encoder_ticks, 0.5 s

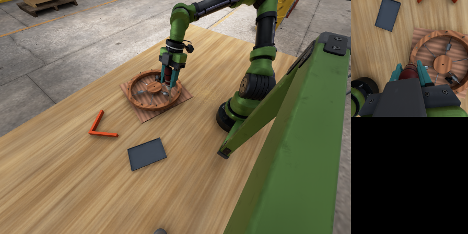R joints 64 51 103 122 -58 72 -56, 303 130 170, -1 37 -93, 100 0 -1, 39. Camera 23 444 534, 34 -44 -83, -79 -61 0
2775,2633,3216,3440,1390,2869,1416,39

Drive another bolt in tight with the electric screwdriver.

2772,2632,3206,3450,1382,2856,1424,29
